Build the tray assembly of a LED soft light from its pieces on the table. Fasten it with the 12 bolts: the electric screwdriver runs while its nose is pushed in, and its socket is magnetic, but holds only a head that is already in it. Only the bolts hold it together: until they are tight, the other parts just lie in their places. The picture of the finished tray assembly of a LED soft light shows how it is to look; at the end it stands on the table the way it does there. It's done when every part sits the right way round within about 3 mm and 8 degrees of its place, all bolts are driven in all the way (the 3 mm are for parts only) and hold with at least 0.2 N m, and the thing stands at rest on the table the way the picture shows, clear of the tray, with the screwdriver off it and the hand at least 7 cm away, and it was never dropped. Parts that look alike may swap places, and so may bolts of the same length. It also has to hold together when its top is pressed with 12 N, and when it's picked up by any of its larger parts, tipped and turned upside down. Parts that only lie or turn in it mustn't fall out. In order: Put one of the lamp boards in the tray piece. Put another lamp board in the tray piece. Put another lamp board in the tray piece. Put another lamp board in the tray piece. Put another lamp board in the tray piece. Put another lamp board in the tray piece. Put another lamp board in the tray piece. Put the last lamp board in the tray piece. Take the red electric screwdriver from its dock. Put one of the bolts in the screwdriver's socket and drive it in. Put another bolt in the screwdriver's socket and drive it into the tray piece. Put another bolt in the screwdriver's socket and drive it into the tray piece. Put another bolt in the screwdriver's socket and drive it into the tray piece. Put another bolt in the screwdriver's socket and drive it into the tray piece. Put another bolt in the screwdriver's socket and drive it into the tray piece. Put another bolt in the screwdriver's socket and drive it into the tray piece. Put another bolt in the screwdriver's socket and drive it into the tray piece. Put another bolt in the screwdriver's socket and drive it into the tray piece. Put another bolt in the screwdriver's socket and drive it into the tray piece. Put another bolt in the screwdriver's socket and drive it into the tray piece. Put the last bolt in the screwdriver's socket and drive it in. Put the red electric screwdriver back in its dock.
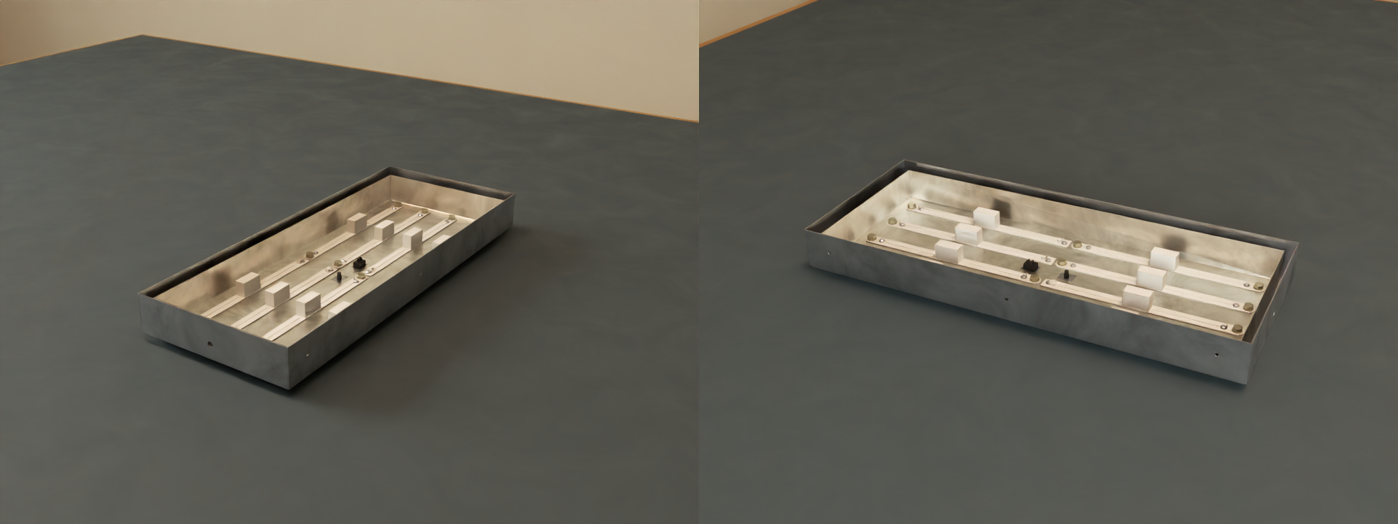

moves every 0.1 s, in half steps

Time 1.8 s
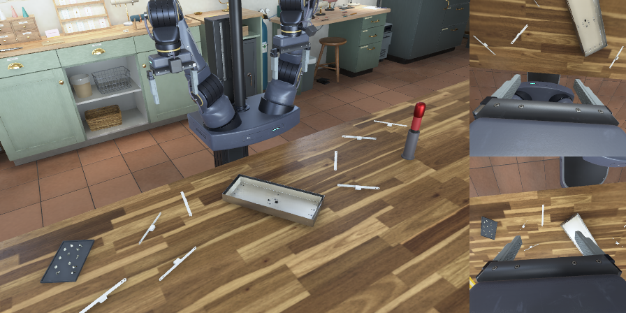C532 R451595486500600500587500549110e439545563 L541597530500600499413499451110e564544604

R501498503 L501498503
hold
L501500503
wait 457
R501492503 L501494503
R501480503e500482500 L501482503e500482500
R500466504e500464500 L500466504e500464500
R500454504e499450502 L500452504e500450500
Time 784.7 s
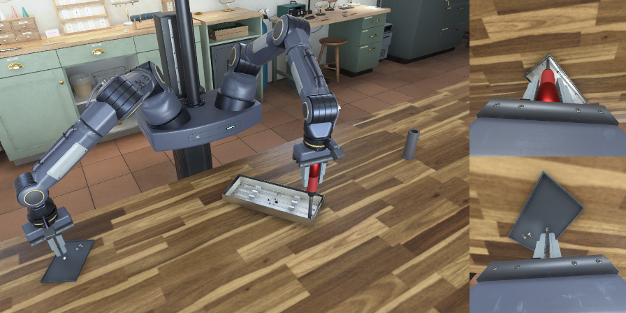C532 R367681420497600505425501434006e423580454 L547648446498600504405500469035e539560515

hold
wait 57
R501500503499506502500
R503502503499520502500 L499500502
R505506504500532500500 L497498501
R504508506498540499500 L496498500
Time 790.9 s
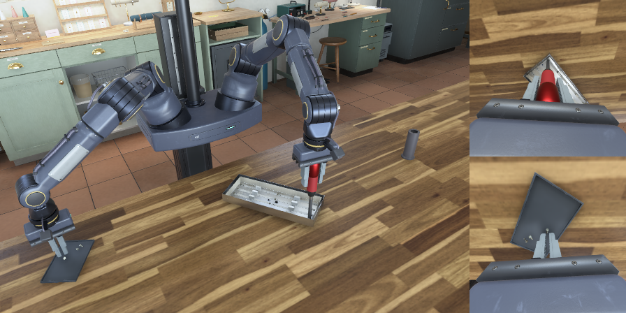C532 R368682420497600506415500448006e423581454 L547648446498600505405500469035e539560515

R502508505500536500500e506518496
R500510504500520500500
R501512503500506500500 L499498502
R501510503 L501498503
L503498503
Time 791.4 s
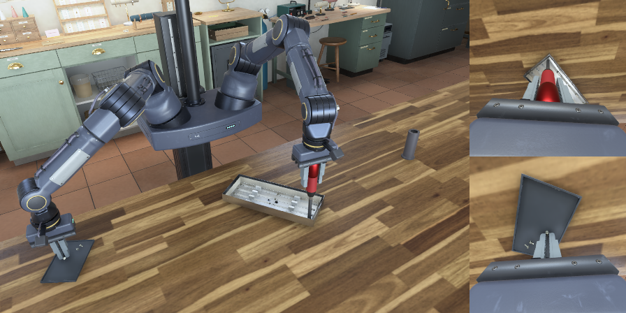C532 R368685420498600506409501460006e423584453 L547648446499600505405500469035e538560515

hold
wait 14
L501500503
L499504502
R501500503500500500494 L502508501
L502512501
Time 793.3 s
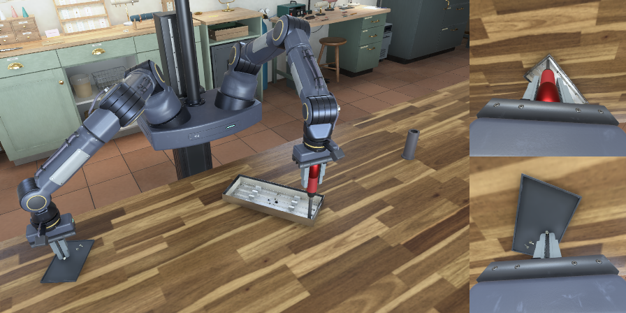C532 R368685420498600506409501459006e423584453 L547649446498600505405500469035e539560515

L502512501
R501500503 L502510501
hold
hold
hold
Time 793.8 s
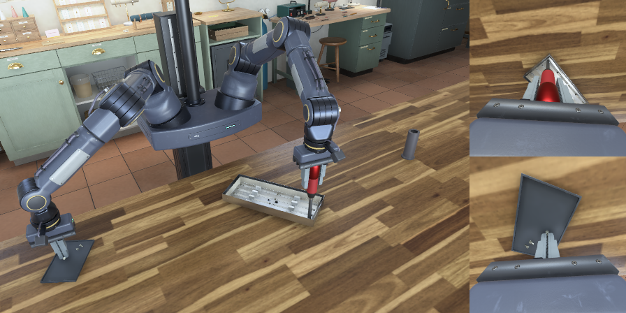C532 R368685420498600506409500459002e423584453 L547649446498600505405499469035e539561514

L501508503
hold
L501508503
hold
L499508502
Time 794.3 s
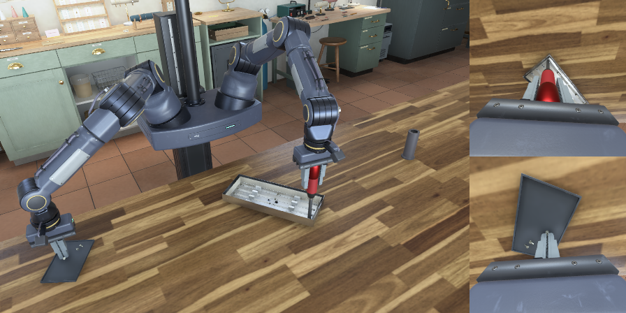C532 R368685420498600506409501459002e423584453 L547649446498600505405499469035e539561514

hold
L500508500
hold
hold
L501508503
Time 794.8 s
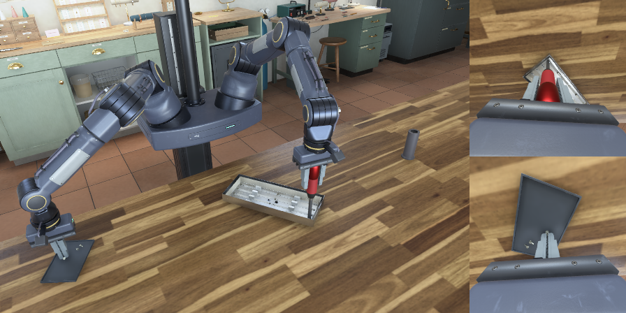C532 R368685420498600506409500459002e423584453 L547649446498600506405500469035e539561514

hold
hold
hold
hold
L501508503
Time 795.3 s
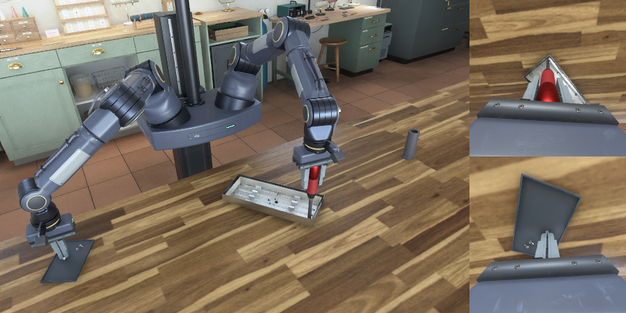C532 R368685420498600506409500459002e423584453 L547650446498600505405499469035e539561514

hold
hold
hold
L502508501
hold
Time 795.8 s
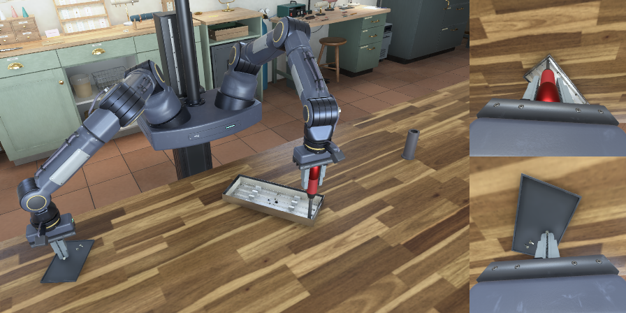C532 R368685420498600506409501459002e423584453 L547650446498600505405499469035e539561514

hold
hold
hold
L502508501
hold
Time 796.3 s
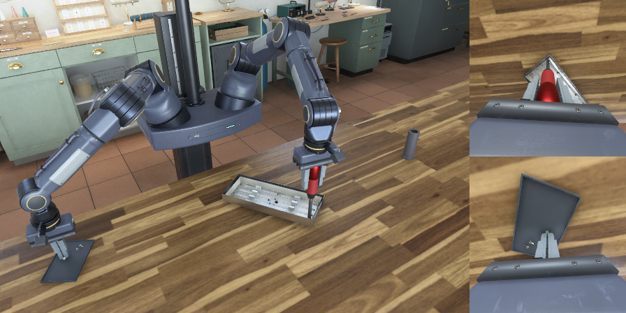C532 R368685420498600506409501459002e423584453 L547650446497600505405499468035e539562514

hold
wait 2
L501508503
hold
hold
L502504501
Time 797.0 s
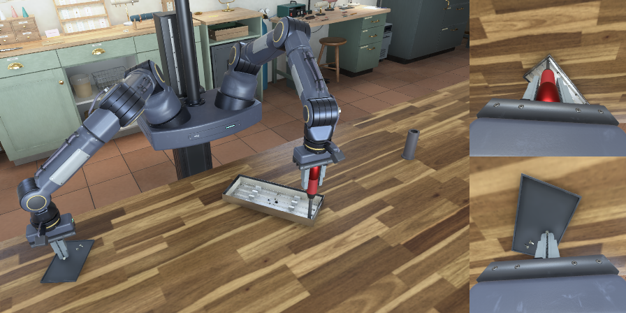C532 R368685420498600506409501459002e423584453 L547650446498600505405499469035e539561514

L499496502
L498494504
hold
hold
hold
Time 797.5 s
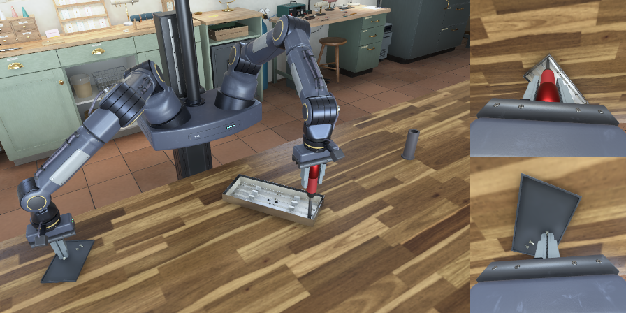C532 R368685420498600506409500459002e423584453 L547649446498600505405500469035e539560515

hold
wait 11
R501496503
R503480503
R511464505496496498500
R545464507489486495500
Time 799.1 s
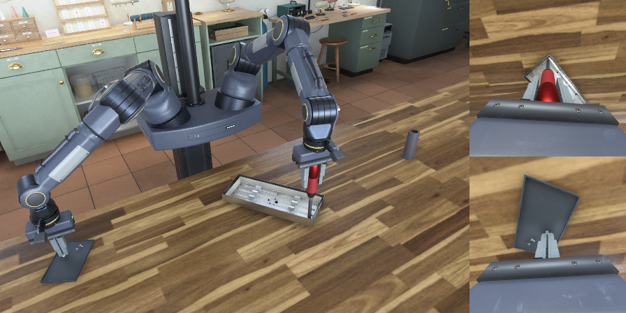C532 R368681420498600505409501458002e424581454 L547649446498600505405500469035e539560515

R578474510482474491500e537440521
R599484510478468485500
R609492512477464482500
R610492517477462482500e510440523
R609492518478462480500
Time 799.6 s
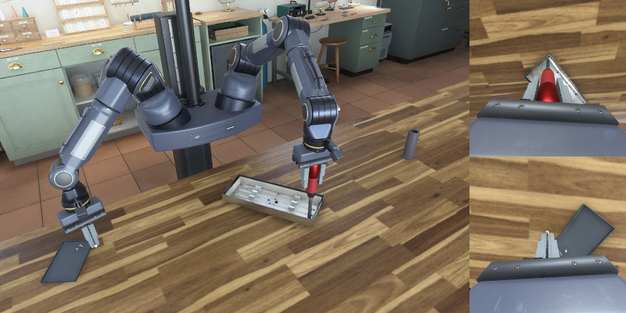C532 R391678423511599489423501436002e431563461 L547649446498600505405500469035e539560515

R609488518479462478500
R606484515481462477500e491466518 L499500502498498499500
R609482514483462474500 L491500505494498493500
R609484512485462472500 L483500510491500485500
R606490511487464473500e498500499 L472502515487500478500
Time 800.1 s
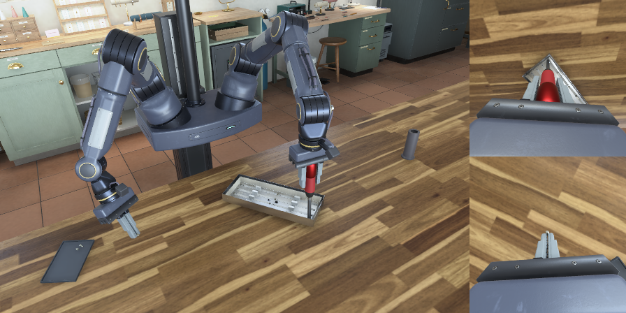C532 R423674427540590480453501412002e428554465 L545649447504600501405504468035e536556516

R608494510487464473500 L468506520485500472500
R612494511490462472500 L465508522485502472500
R609490514492462471500 L469510522486500475500
R611488515494464472500e515526489 L475510518491500479500
R613490514495464470500 L481506514495500485500
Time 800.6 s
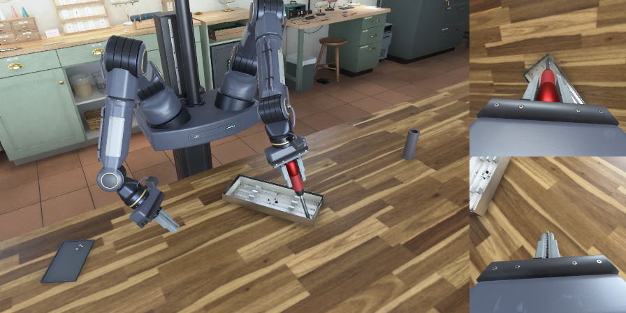C532 R452672431566574491486501401002e430558463 L536651452530595487409524466035e519545519

R611494513497464471500 L489500511499500493500
R604498514501466472500 L495490507499500497500
R605498517503466471500e528556483 L498472504502498501500
R605498519503466471500 L496454498505498504500
R606500520505466472500 L482446486506500511500
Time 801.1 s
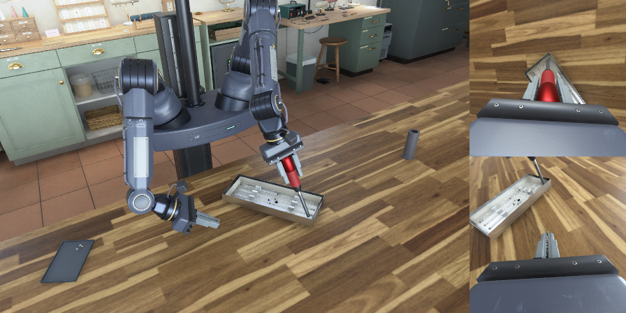C532 R481672434583554517519501402002e436571459 L535647452532594487410526466035e517543520

R607500518506466474500 L462440476508500518500
R604500516508468475500 L441444465512500524500
R591498515507472477500e538578498 L427452457515500528500
R563498509505480483500 L423458456516500530500
R539498505504488491500 L425462461513500527500
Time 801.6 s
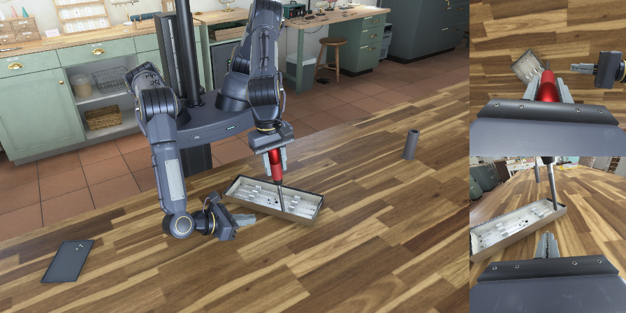C532 R505672438584534543545500411002e445589458 L519633442511599498406510468035e519548516

R518498503502494496500 L437468470511500522500
L453482479507500516500
L477500488503500510500
L493512497
L499510502
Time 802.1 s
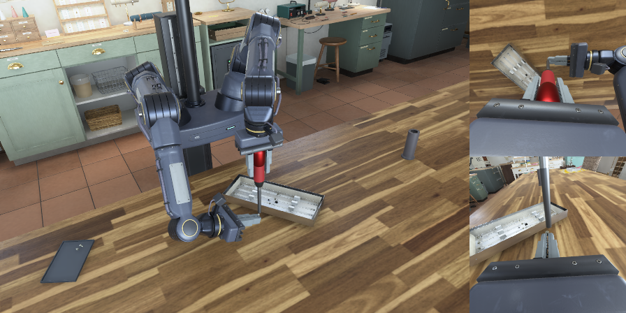C532 R508672438583532545548500412002e446592458 L509631437498600504405499468035e517557510

hold
hold
L501496503
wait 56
L500498504
L497500507
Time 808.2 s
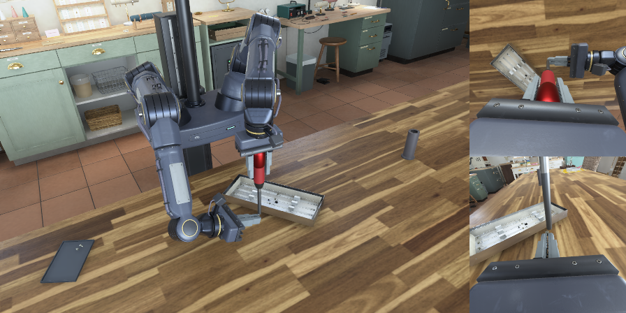C532 R508672438583532545548500412002e446592458 L509632437498600504405499468035e517557510

L495502511498500499500
L495502511
R501496503 L499502508498500499500
L500502504
L501502503
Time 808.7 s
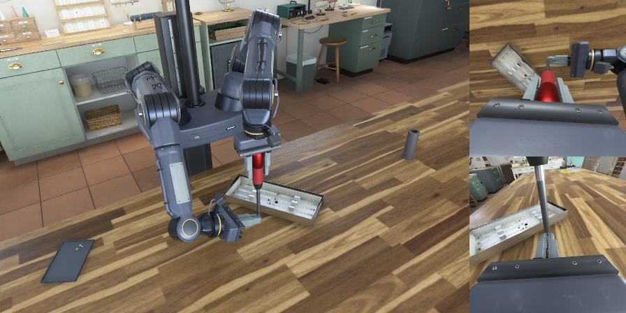C532 R508672438583532545548500412002e446591458 L508633438498600503405500468035e517555512

hold
L501500503500504500500
L500500504500516500500
L500500504500532500500
L500500504500552500500
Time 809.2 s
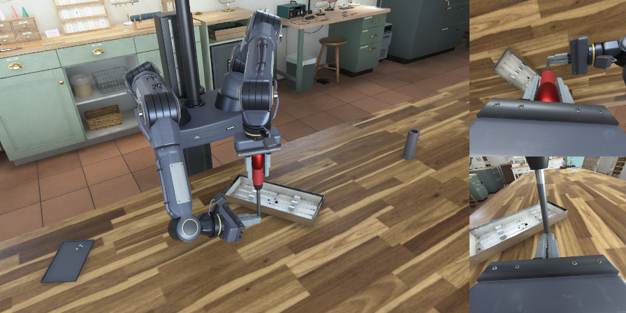C532 R508672438583532545548500412002e446591458 L508634438499600503401500485035e517556511

L501500503499570502500
L501498503499584502500
L501498503500590500500
L499498502500594500500
L499498502499592502500
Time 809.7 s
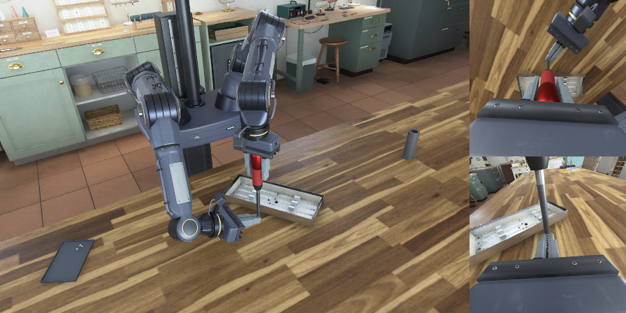C532 R508672438583533545548500412002e446591458 L509634438502600503415500553035e520557511

L498498499499590502500
L498498499499568502500
L499498502499524502500
L500498504499480502500
L498498504499448502500
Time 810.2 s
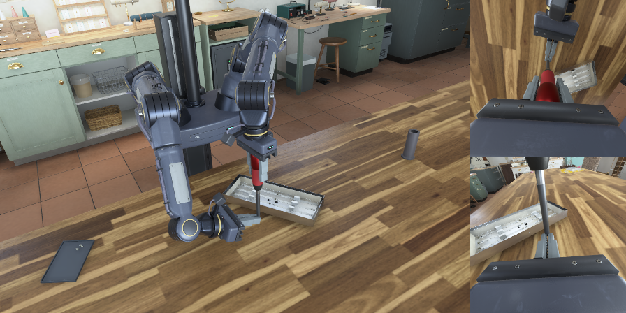C532 R508672438583533545548500412002e446591458 L509634437502600503439499579035e521557511

L498498504500428500500e498502495
L498498504500414500500
L498498504499410502500
L498500504499410502500
L498496504500410500500
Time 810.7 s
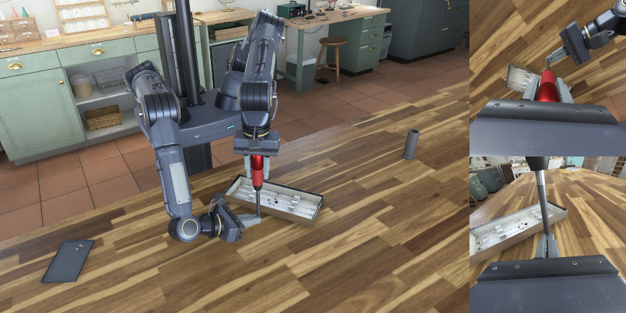C532 R508672438583533545548500412002e446591458 L508634438500600504401499511035e520556511

R501496503501500498500 L498496504500412500500
L498498504500426500500
R499498502 L498496504500460500500
R499498502 L500494504500488500500
hold
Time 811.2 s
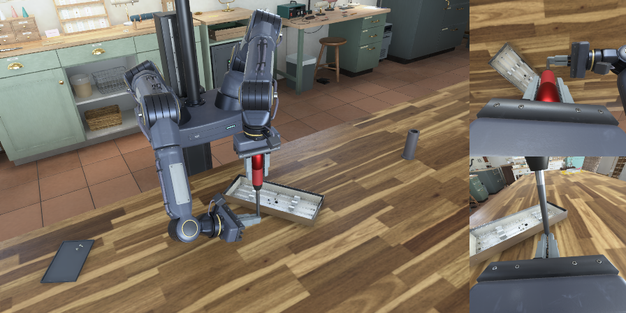C532 R508671438583532546548500412002e446592457 L508634438499600503405500468035e518555511

hold
L501496503
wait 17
L500496504
L500498504
R501500503499500502514
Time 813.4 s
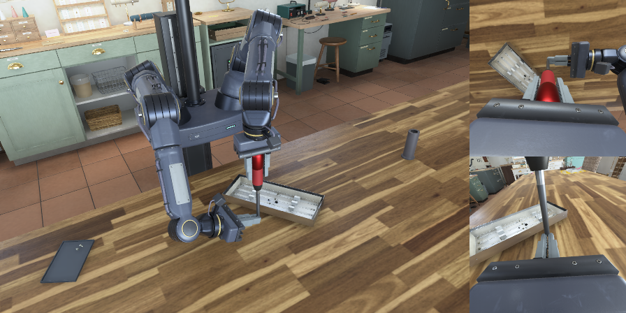C532 R508672438583532545548500412002e446592457 L508634438498600503405499468035e518555511

R501500503499500502512
hold
hold
hold
L501498503
L501490503
